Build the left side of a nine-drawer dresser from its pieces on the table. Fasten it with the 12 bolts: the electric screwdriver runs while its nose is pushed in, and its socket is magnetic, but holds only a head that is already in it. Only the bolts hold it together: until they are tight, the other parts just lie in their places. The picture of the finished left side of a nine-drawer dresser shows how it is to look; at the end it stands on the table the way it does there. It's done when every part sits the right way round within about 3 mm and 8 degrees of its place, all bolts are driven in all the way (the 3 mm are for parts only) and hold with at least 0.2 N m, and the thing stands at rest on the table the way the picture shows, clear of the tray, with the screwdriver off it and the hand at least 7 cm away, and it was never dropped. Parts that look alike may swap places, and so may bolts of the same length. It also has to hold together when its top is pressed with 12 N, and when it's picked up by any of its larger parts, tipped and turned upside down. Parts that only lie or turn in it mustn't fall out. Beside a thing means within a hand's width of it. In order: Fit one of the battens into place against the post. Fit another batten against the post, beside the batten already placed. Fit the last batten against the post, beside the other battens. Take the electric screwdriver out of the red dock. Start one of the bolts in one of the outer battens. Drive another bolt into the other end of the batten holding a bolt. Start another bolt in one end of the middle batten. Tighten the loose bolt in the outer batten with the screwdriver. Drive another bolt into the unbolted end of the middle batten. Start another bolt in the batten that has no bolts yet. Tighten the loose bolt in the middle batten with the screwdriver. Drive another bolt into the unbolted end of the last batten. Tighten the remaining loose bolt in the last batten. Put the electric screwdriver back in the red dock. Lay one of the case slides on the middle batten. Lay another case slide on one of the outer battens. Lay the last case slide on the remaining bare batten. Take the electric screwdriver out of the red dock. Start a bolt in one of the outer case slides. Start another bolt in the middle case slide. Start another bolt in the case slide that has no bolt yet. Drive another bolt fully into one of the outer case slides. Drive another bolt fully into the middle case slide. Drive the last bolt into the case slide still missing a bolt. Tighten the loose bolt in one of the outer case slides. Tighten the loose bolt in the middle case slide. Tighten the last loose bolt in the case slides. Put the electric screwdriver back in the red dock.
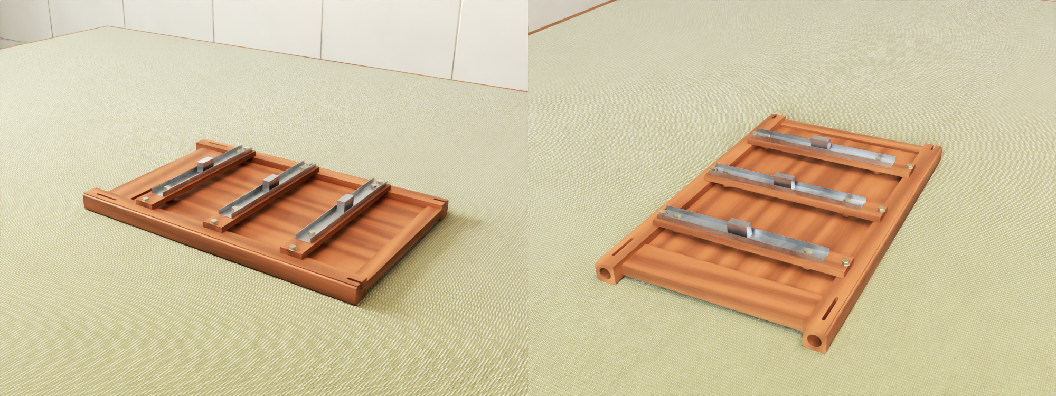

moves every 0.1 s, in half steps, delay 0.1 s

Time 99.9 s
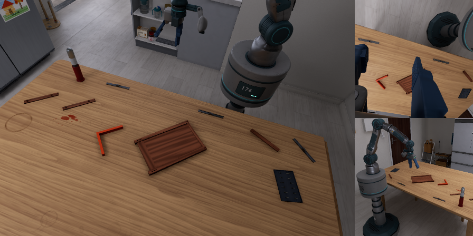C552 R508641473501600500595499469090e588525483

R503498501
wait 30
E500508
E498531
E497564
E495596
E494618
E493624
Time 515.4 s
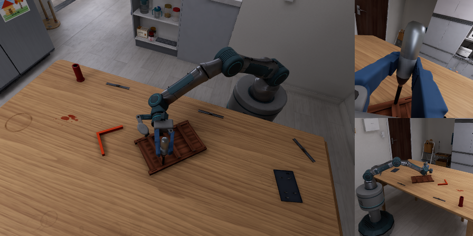C552 R498682343509507401400501491029e571638444

R502498502
hold
hold
R504498502
hold
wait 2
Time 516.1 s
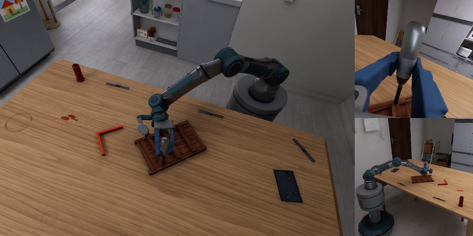C552 R498683343509507401400500491029e571639444

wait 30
R502500502
R502502502
R504504502
hold
hold
hold
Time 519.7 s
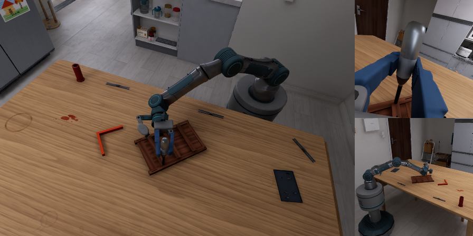C552 R498683343509506401400500491029e571639444

R502504502
hold
hold
hold
hold
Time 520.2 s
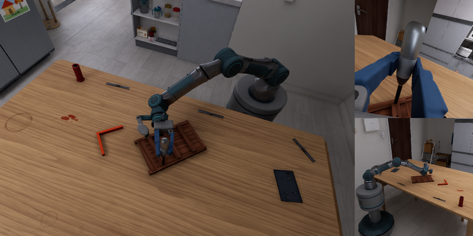C552 R498683343509506401400501491029e570640444

hold
R502504500
hold
hold
R504500502
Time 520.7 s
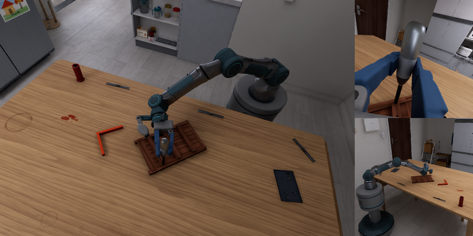C552 R497684343509507401400501491029e570640444

R504498502
hold
R502498502
hold
hold
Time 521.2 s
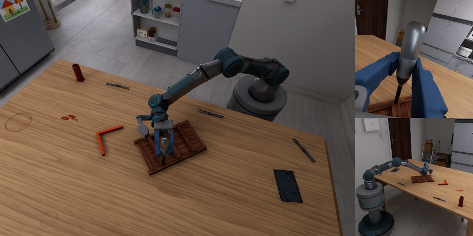C552 R498683343509507401400501491029e571639444

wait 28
R504502502
R502504502
R502504500
hold
hold
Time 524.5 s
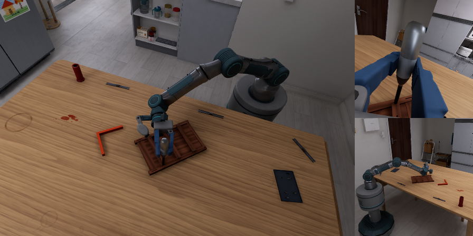C552 R497684343509507401400501491029e570640444

R504502502
hold
hold
hold
hold
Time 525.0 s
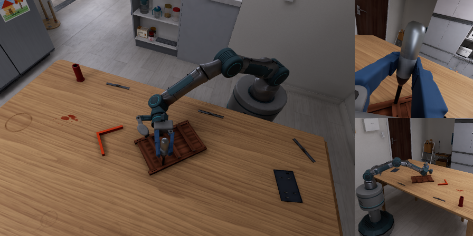C552 R498684343509507401400501491029e570640444

hold
hold
hold
R502502502
hold
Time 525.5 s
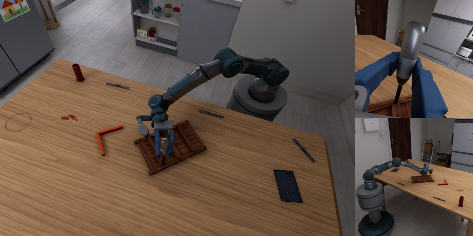C552 R498684343509507401400501491029e570640444

hold
R504504500
hold
hold
R502502502
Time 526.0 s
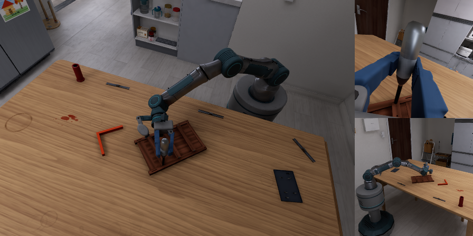C552 R498684343509507401400501491029e570640444

hold
R502504502
hold
hold
hold
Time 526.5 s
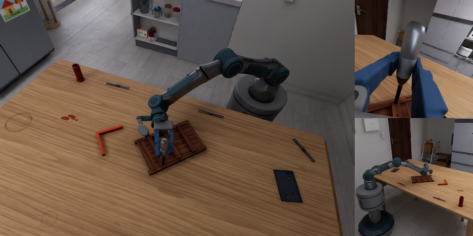C552 R498684343509507401400501491029e570640444

hold
hold
hold
hold
hold
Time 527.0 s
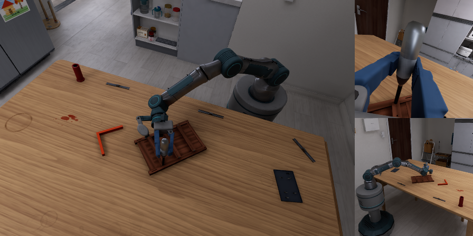C552 R498684343509507401400501491029e570640444

R502498502
R504496502
R504496502
hold
hold
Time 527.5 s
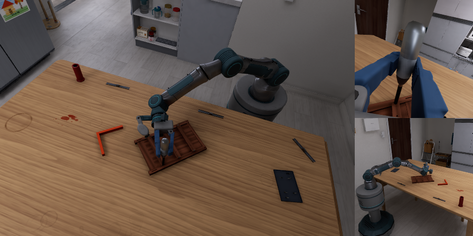C552 R498684343509507401400500491029e570640444

hold
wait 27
R502502502
R502504502
hold
hold
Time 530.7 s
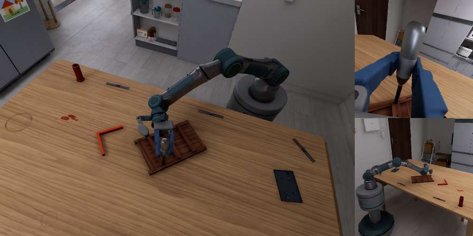C552 R498684343509507401400501491029e570640444

hold
hold
hold
hold
R502498502
R504496502
R504496502
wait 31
R502502502
R502506500
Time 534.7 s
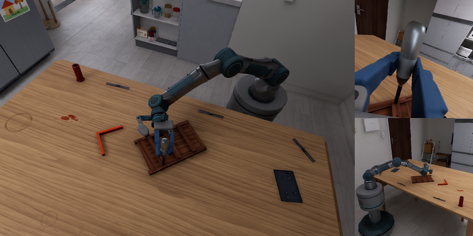C552 R498684343509507401400501491029e570640444

hold
hold
hold
hold
hold
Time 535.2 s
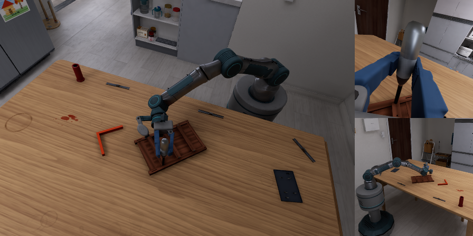C552 R498685343509507401400501491029e570640444

R504500502
R504496502
R502494502
hold
hold
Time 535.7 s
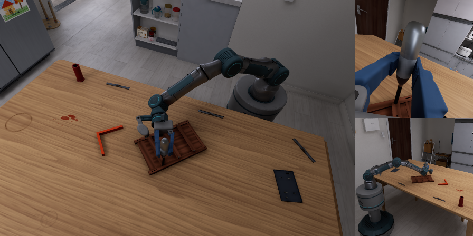C552 R498684343509507401400501491029e570640444

hold
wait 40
R504498500
R504498496504500502500
R505500492508500503500
R503500484516500501500
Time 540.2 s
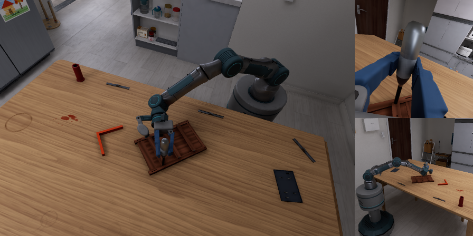C552 R498684342509508401400501491029e571639444

R504504476524500502500
R505508468530500503500
R505510462534500505500
R507514460536500505500
R508514461534502505500
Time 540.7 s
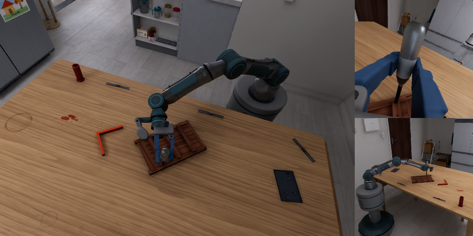C552 R498686335510532406401501490029e573639439

R505506464528502505500
R504496472520500504500
R499476492510500501500
R493464513500498498500
R484458543490496495500
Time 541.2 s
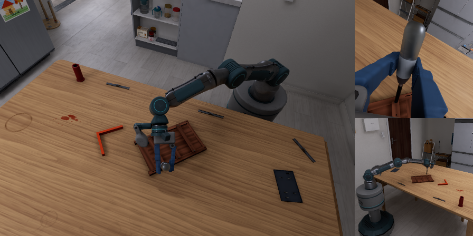C552 R499688327508554416400501491029e574646432

R476462566485496493500
R466466585479496492500
R461474593475496492500
R463480599472498493500
R467478601472500495500
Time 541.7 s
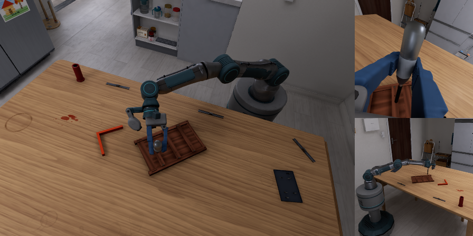C552 R490680345514540410401505487029e568647443

R469474602470502499500
R470480600472502502500
R474488590474504502500
R481500577478506502500
R487514553484504503500
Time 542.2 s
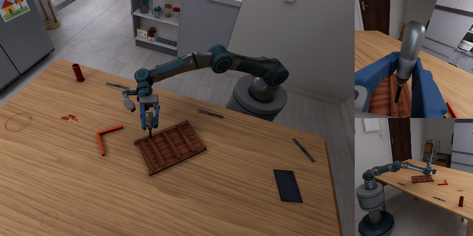C552 R480675371512515402401502488029e563645459

R493522532490502501500
R497522514
R500514504
R502504500
hold
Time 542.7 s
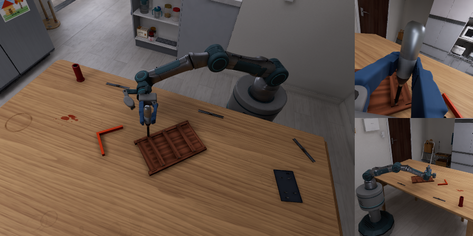C552 R478681379510506401400500490029e561648463

hold
R504496502
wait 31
R506500505
R505502507
hold
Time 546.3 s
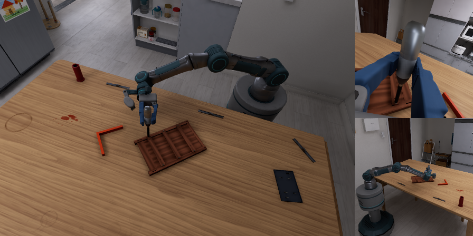C552 R478682379510507401400501490029e561648463

R504498502
hold
R504498500
hold
R504498500
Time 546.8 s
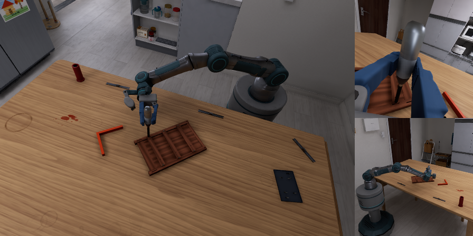C552 R478683380510507401400500490029e561649463

R504498502
R504500502
R502502502
R502504500
R502506500
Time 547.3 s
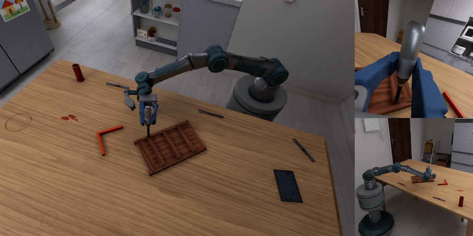C552 R478683380510506401400501490029e560649463

hold
R504504502
hold
hold
hold
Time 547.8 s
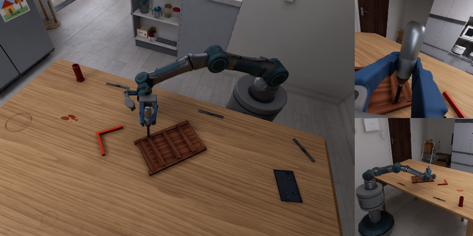C552 R478683380510506401400500490029e560649463

hold
hold
hold
R504500500
R504498500
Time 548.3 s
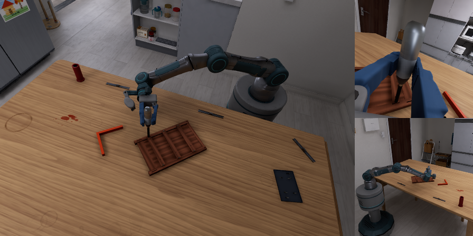C552 R478683380510506401400500490029e560649463

R504496502
hold
hold
hold
hold
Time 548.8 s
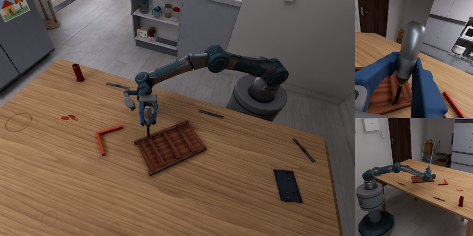C552 R478683380510506401400500490029e560649463

hold
hold
hold
hold
hold
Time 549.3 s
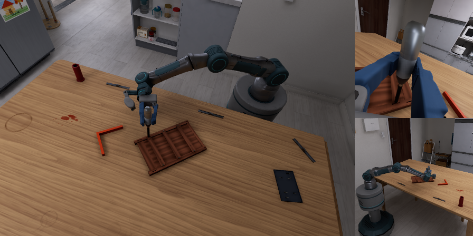C552 R478683380510506401400500490029e560649463

hold
hold
hold
hold
hold
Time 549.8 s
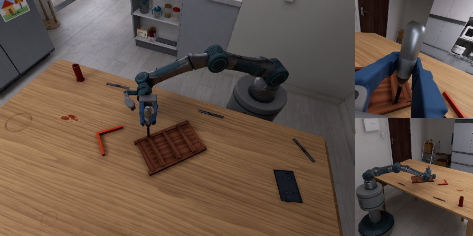C552 R478683380510506401400500490029e560649463

hold
hold
hold
hold
hold
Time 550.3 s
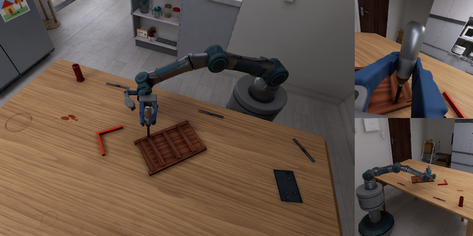C552 R478683380510506401400500490029e560649463

hold
hold
hold
hold
hold
